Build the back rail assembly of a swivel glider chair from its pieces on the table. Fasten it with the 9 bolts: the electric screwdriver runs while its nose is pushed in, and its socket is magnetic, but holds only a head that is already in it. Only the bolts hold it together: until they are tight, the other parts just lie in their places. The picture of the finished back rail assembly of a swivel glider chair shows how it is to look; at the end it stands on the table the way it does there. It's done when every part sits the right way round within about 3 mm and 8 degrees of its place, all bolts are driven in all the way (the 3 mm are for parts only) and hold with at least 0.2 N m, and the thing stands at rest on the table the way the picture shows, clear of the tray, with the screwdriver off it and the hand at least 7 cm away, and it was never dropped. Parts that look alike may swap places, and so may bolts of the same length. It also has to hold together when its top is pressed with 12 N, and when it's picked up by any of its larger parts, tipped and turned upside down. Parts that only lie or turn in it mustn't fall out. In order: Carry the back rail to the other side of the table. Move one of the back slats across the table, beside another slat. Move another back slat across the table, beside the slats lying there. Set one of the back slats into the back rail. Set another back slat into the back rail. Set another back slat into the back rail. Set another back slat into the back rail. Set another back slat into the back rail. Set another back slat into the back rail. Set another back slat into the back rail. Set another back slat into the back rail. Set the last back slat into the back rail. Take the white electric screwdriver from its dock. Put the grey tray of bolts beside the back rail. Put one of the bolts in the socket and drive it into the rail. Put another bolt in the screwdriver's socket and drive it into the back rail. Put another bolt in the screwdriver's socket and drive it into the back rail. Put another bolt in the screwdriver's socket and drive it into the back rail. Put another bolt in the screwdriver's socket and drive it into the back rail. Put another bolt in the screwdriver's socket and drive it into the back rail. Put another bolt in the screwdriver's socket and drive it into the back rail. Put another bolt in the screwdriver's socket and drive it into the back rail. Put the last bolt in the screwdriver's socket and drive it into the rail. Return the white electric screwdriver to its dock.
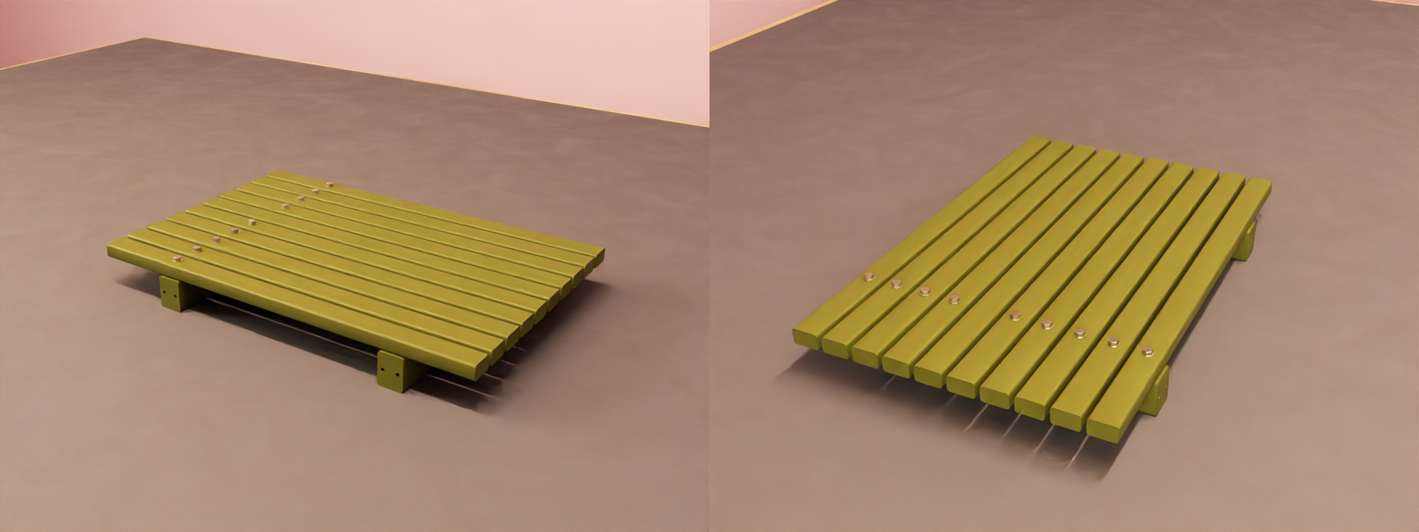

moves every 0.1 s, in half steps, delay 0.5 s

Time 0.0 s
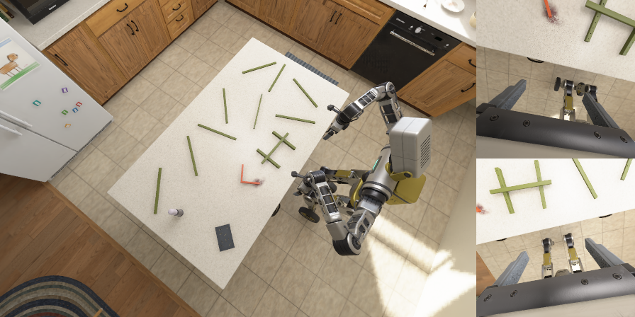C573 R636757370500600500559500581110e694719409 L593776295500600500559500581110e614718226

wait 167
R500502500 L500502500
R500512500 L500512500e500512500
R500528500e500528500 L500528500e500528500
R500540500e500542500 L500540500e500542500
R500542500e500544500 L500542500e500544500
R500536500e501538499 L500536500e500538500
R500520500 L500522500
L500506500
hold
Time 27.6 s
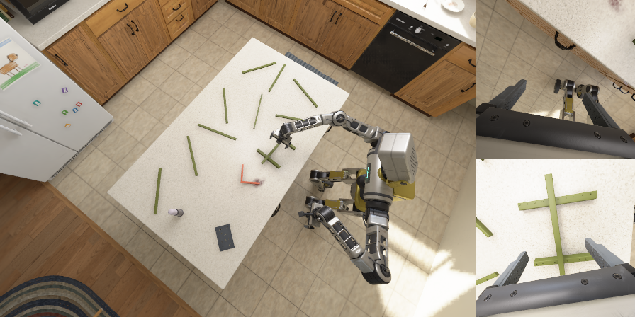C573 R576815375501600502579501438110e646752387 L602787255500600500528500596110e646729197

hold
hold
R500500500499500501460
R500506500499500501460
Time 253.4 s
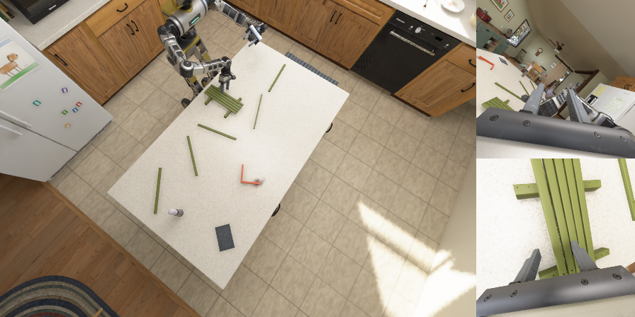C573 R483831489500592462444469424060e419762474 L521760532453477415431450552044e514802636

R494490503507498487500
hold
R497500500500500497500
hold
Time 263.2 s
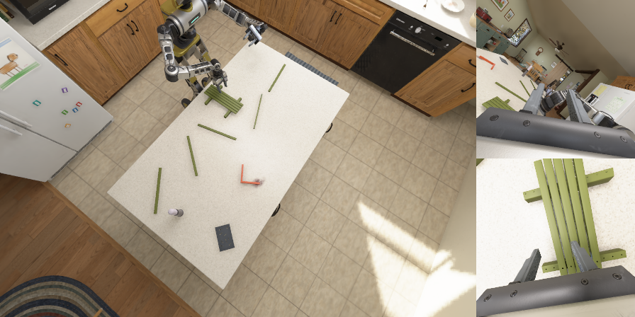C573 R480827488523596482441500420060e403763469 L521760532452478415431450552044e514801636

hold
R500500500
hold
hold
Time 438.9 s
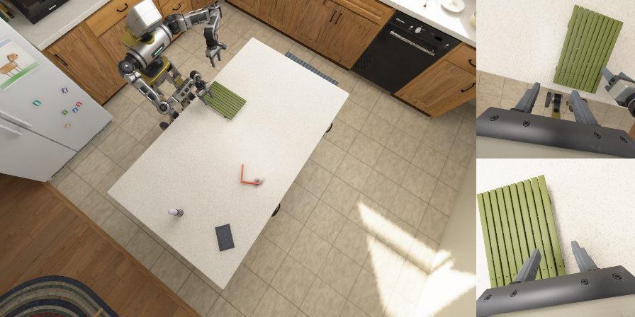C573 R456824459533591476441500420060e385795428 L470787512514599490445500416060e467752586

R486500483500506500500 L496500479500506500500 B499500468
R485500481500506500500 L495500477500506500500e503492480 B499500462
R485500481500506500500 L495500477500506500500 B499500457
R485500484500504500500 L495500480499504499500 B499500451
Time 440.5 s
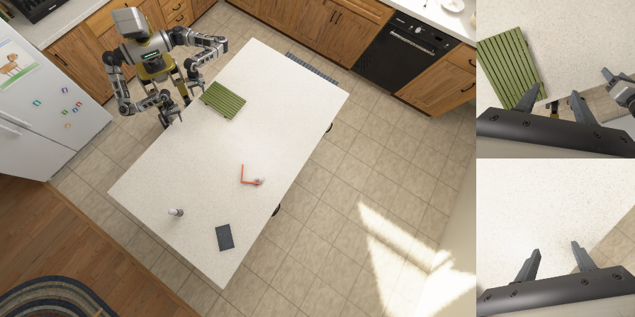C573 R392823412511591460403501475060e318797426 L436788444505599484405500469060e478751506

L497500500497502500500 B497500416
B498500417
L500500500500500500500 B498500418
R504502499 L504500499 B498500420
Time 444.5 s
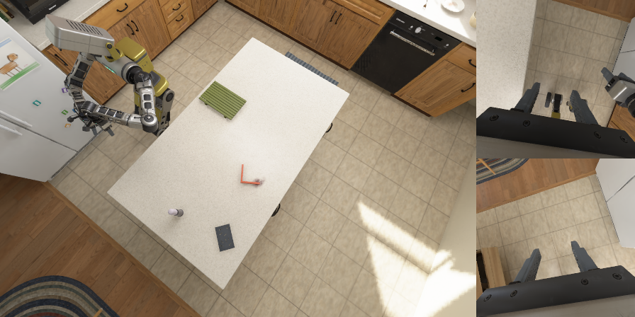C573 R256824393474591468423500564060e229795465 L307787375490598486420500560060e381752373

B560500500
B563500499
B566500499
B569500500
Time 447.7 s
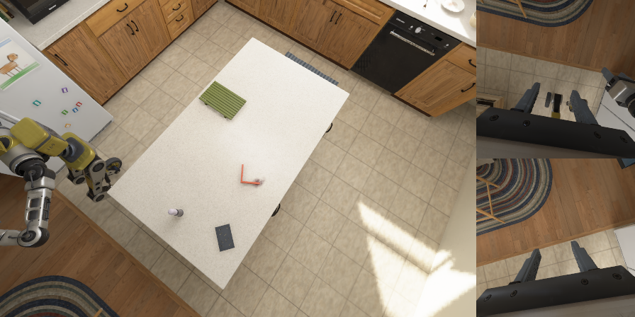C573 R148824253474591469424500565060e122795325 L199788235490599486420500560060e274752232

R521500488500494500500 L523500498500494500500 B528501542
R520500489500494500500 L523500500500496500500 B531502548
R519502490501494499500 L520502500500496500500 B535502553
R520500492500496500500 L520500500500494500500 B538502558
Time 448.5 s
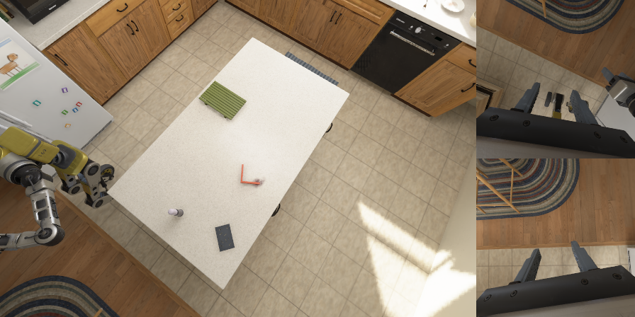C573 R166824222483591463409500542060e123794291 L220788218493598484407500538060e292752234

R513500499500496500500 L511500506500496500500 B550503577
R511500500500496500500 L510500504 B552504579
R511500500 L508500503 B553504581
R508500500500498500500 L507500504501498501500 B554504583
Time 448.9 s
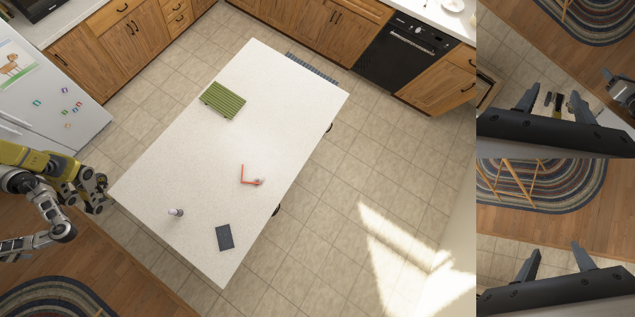C573 R186823198492591460402500521060e129793258 L239788207497598482401500515060e306752237

R506500500 L504500504 B555504584
R504500501 L503502503500498500500 B555504584
B554504583
L501500501 B554505582
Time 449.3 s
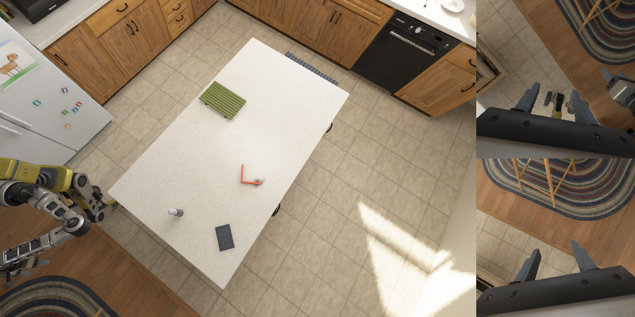C573 R218824173504591460400500491060e148793211 L266787197502598482401500486060e322752246

B553504581
R499500499 L500500497 B552504580
R494500497 L496500496500502500500 B550504577
R493500496 L497500494 B548503574
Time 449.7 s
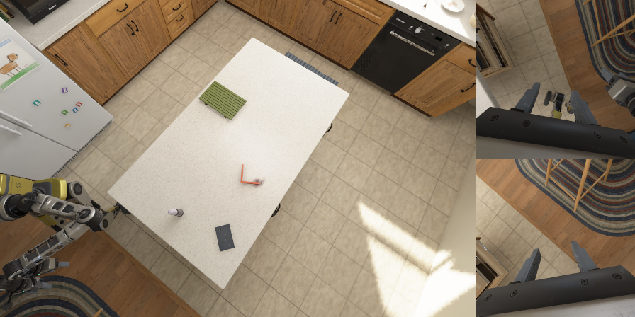C573 R247824159513591462405500468060e167793184 L288788194506598483407499463060e330753254

R493500496500502500500 L499500493500502500500 B546503571
R492500494500504500500 L496500490500504500500 B544503567
R492500491500504500500 L497500489 B541502562
R490500490500504500500 L496500487500504500500 B538502558
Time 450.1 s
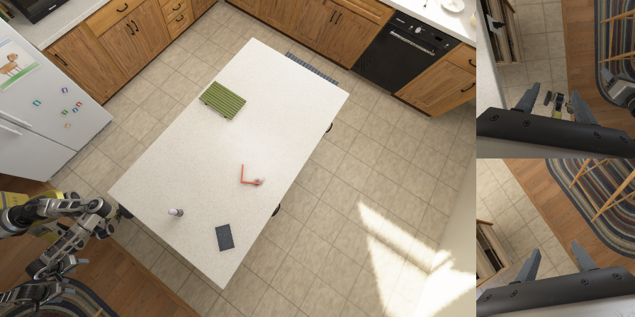C573 R284824151523591466418500443060e205793151 L315788196510598486421499439060e340753266

R489498489500504497500 L495500486 B534502553
R492500489499504499500 L497500486500504500500 B531501548
R489500486500504500500 L497500483500506500500 B527501542
R488500484500504500500 L496500482500506500500 B523501536
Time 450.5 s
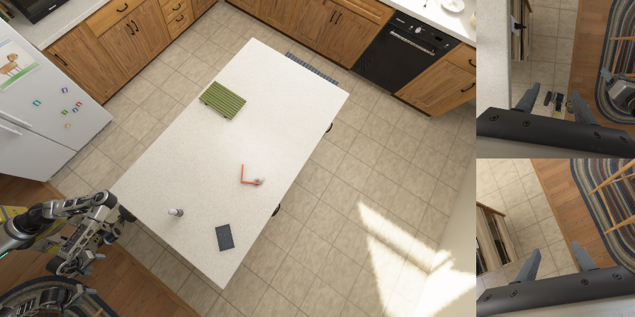C573 R309824151528591471428500430060e228793138 L332788200512598487432499427060e344752273

R488500484500506500500 L496500482500504500500 B519500529
R488500481500506500500 L497500480500504500500 B515500523
R486500480500506500500 L498500477500506500500 B511500517
R488500481500506500500 L499500479500506500500 B507500510
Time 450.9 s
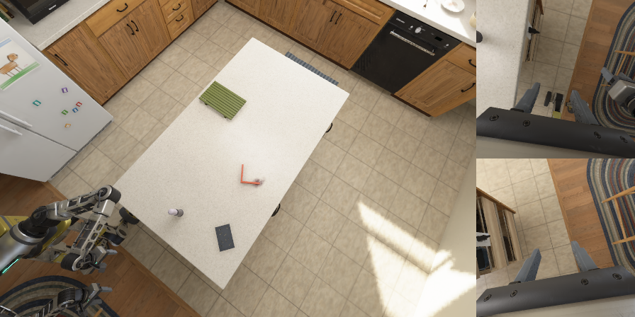C573 R329824152532591474438500422060e252794128 L345788204514598489442499419060e347752278

R488498481500506500500 L496498479500506500500
R488500481500506500500 L496498479500506500500 B504500500
R489500486 L497500483 B510500500
R496500490500502500500 L502502490500502500500 B518500500
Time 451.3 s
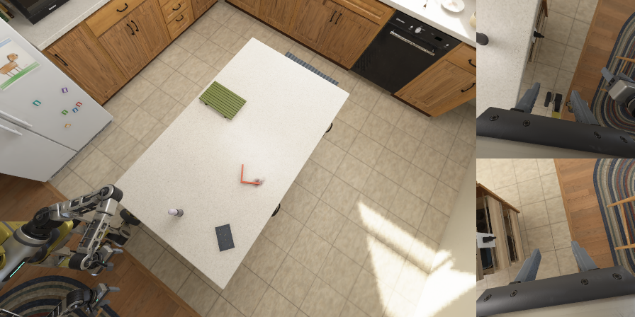C573 R338824151533591476441500419060e265795122 L352788204514598490446499416060e350752279

R499502496 L502502493 B525500500
L500500497 B532500500
B538500500
B544500499
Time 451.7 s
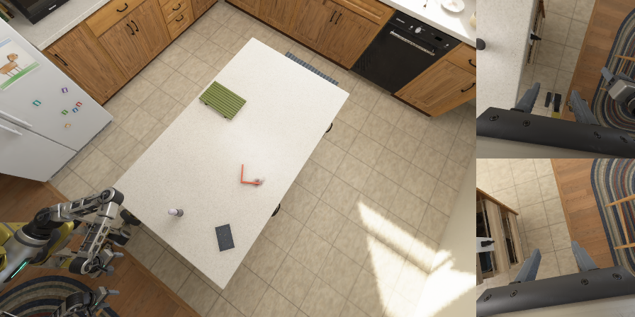C573 R338823148533591475438500421060e266795119 L353787200514598490443499418060e352752275

R501500499 B549500499
B553500499
B558500500
B562500500
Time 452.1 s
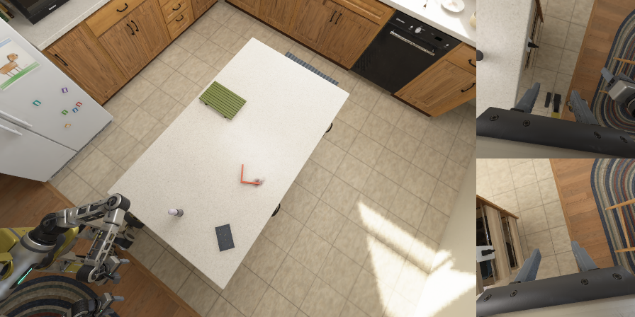C573 R349824139533591475438500421060e277796110 L365788190514598490442500418060e365752265

B565500499
B567500499
B569500499
B571500499
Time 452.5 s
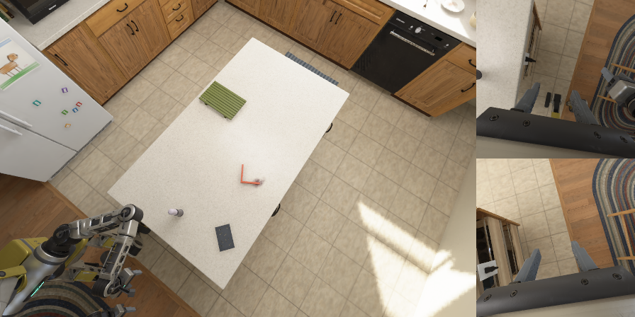C573 R368823125532591475438500422060e296796096 L384787177514598489442499418060e384752252

B572500499
B571500500
B570500500
B569500499
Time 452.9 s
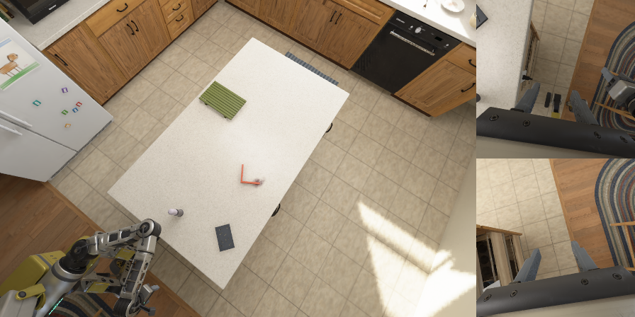C573 R392823107532591475438500422060e320796079 L408788159514598489442499419060e408752234

R499500499 L500500497 B567500499
B564500499
B561500499
B557500499
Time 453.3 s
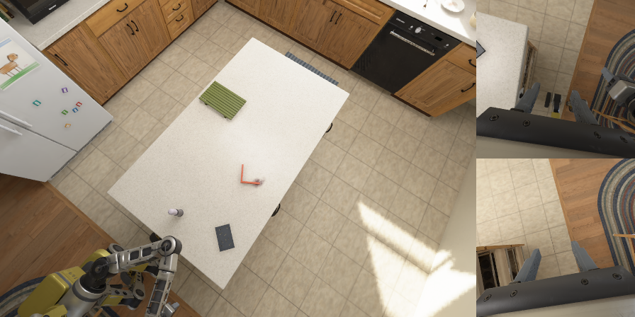C573 R414824091532591475438500422060e339796065 L430788143514598490442499419060e427752220

L499500501 B552500500
R501500501 L499500504 B546500500
B541500500
B535500499
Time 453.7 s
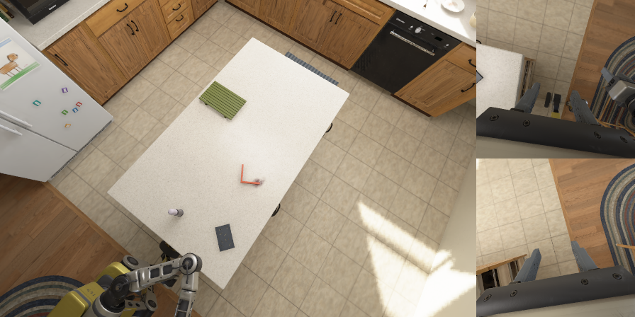C573 R440824072532591475437500422060e368796043 L457788123514598490442500419060e457752198

R497500500 L500498497 B529500499
R499498501 L500498500 B522500500
B515500500
B508500500
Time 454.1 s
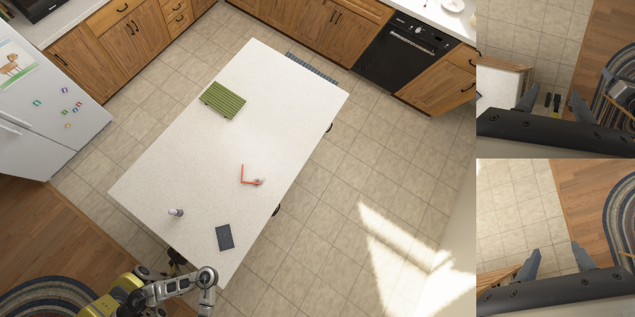C573 R455824061532591475437500422060e382796034 L472788113514599490442499419060e471752189

B502500501
R500500503 L499500504 B500500506
R506500509500498500500 L498500510500498500500 B500500512
R511500514500496500500 L503500517500496500500 B500500519
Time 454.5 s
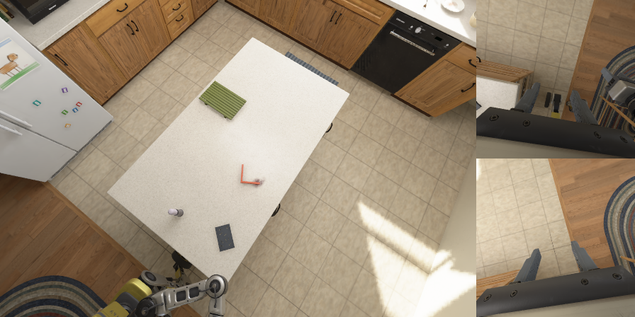C573 R465824053532591475437500422060e393796025 L482788105514599490441499419060e482752180

R512500519500494500500 L504500521500494500500 B500500526
R512500521500494500500e514490509 L501500524500494500500 B500500532
R512500521500494500500 L501500524500494500500 B501500538
R510500521500494500500 L501500524500494500500 B501500544
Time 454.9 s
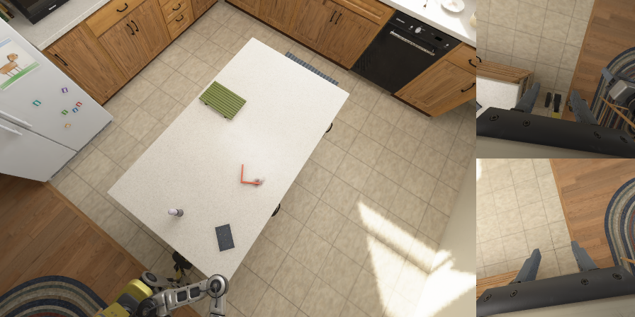C573 R467824055533591475438500421060e395796025 L483787107514598490443500418060e482752181

R510500521500494500500 L500500523500494500500 B500500550
R508500520500494500500 L498500521 B500500555
R507500521500496500500 L497500520500496500500 B500500560
R505500520500496500500 L497500517500494500500 B500500565
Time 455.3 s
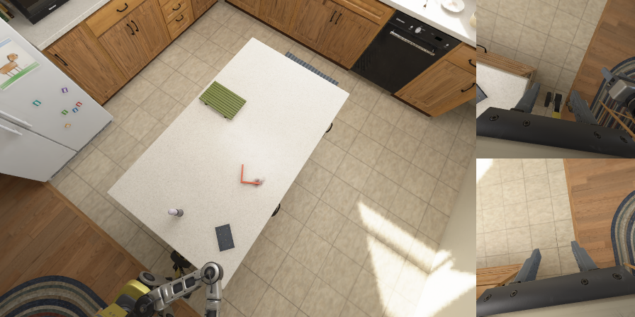C573 R476824070536591480450500413060e408794031 L484787123515598492455500411060e473752197

R504498518500496500500 L495500518 B500500569
R504498516500496500500 L494500517500496500500 B500500572
R503500514500496500500 L496500513 B500500576
R500500514500496500500 L497500511500496500500 B500500579
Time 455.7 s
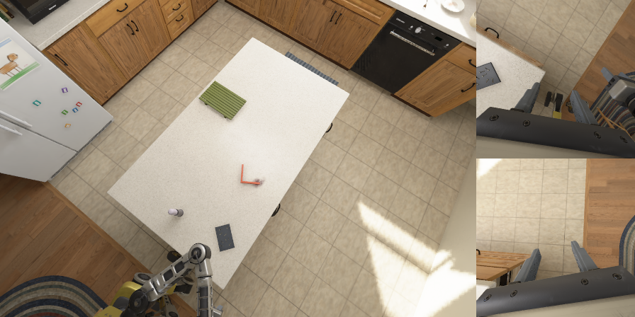C573 R484824093539591488469500405060e424794042 L481788147517598495474499403060e456753217

R498500513 L496500510 B500500580
R500500508501498499500 L494500508 B500500581
R500500506501498499500 L494500506501498501500 B500500583
R499500504500498500500 L496500504 B500500584
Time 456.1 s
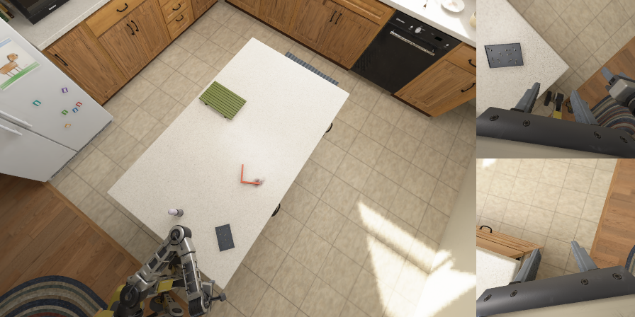C573 R488824118540591496491500400060e436793054 L472788171517598499496499400060e437753232

R499500504 B500500584
B500500583
R499498499 B500500582
R501500496 L503500497 B500500580
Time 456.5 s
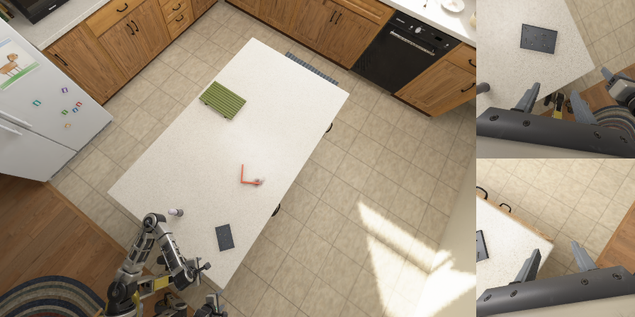C573 R483824154540591509521500402060e453793080 L453788199517598504526500403060e397753249

R503500494 L506500497 B500500577
R504500493500502500500 L507500496500502500500 B500500575
R504500493 L507500496 B500500572
R506500492500502500500 L509500497500502500500 B500500568
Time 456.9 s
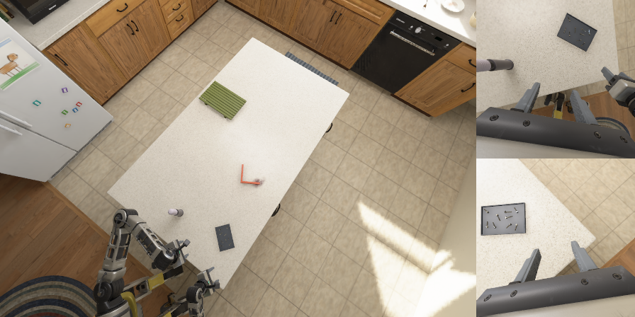C573 R472824179537591517543500410060e459793098 L433788216515599508547500412060e372753252

R510500490500504500500 L511500497500504500500 B500500563
R513500490500504500500 L514500495500504500500 B500500559
R511500489500504500500 L516500496500504500500 B500500554
R511500489500504500500 L516500496500504500500 B500500549
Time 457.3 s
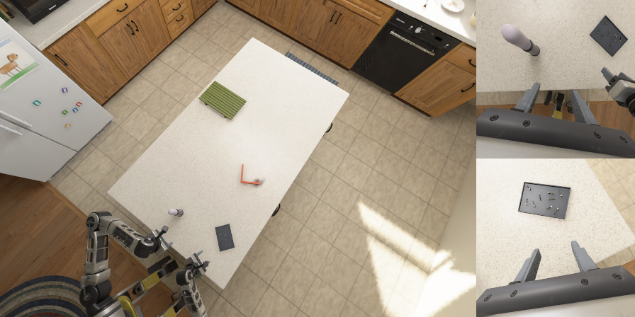C573 R457824201532591525562500422060e463793119 L410788228513599511566500425060e342753249

R514500489500504500500 L518500496500504500500 B500500543
R519500488500506500500 L520500497500504500500 B500500537
R519500488500506500500 L521500496500506500500 B500500530
R519500488500506500500 L521500496500506500500 B500500524
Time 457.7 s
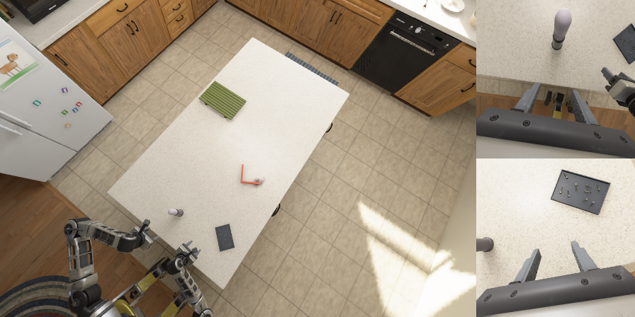C573 R443824214527591530574500433060e463793136 L392788234511599513578500437060e320753242

R520500486500506500500 L523500498500506500500 B500500518
R520500486500506500500 L523500498500506500500 B500500511
R520500486500506500500 L524500496500506500500
R520500486500506500500 L523500498500506500500
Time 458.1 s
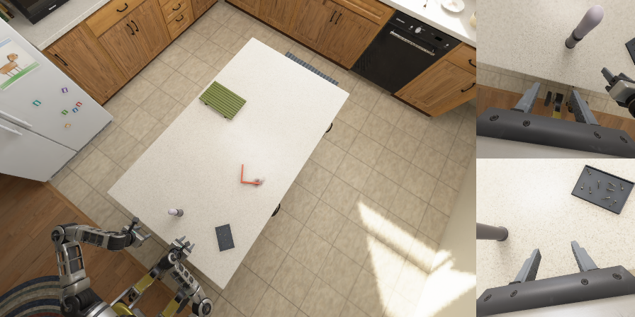C573 R434824220525591533580500440060e462794147 L381788235510599514583500444060e308753236

R516500490 L518500499
R509500494500502500500 L510500499500502500500
hold
hold
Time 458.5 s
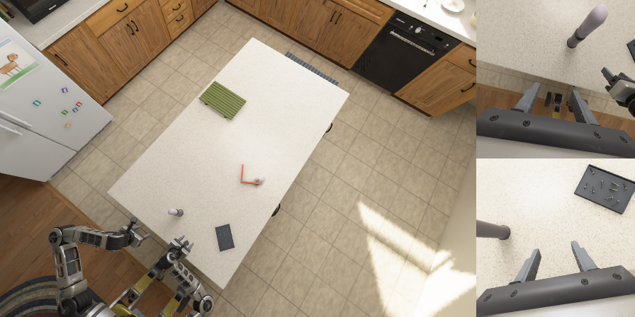C573 R433823220525591533580500440060e463795149 L381788235510599514583500444060e306753234

hold
R503500500 L501500499
hold
R500500500
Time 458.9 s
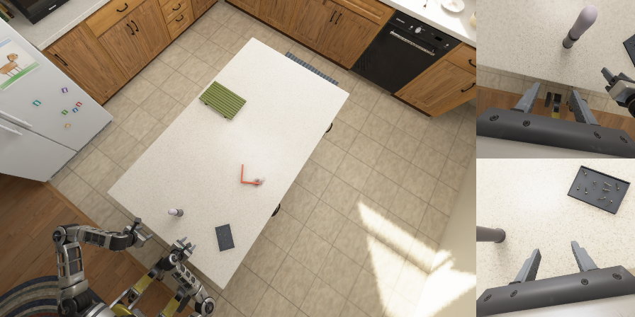C573 R436824219525591532578500438060e465795147 L384788235510599514581500442060e310752235

R500500500
hold
hold
hold
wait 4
